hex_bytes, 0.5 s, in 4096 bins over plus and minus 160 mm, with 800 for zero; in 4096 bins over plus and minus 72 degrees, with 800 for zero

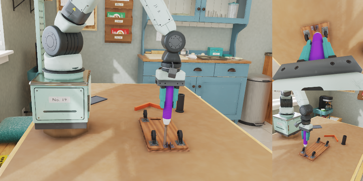R 126 272 841, 0 100 0, -99 0 -11, 32. Camera 453, 1 26 97, 100 -4 0

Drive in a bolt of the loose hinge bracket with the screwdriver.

80882F7F6800800800FEF
